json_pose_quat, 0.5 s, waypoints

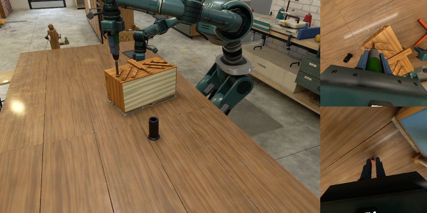R 475 20 814, 0 1 -100, 8 100 1, 13. L 589 326 1054, 1 1 -100, -34 -94 -1, 31. Base. Camera 506 1301 1373, -9 -84 -53, -99 11 0
{"right": {"position": [0.475, 0.020, 0.814], "rotation": [0.000, -0.039, -0.999, -0.003], "gripper": 0.013}, "left": {"position": [0.589, 0.326, 1.054], "rotation": [0.004, -0.985, 0.172, -0.003], "gripper": 0.031}, "base": [0.000, 0.000, 0.000]}

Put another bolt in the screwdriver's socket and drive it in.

{"right": {"position": [0.475, 0.021, 0.814], "rotation": [-0.001, -0.041, -0.999, -0.005]}, "left": {"position": [0.589, 0.326, 1.046], "rotation": [0.002, -0.986, 0.169, 0.000], "gripper": 0.001}}
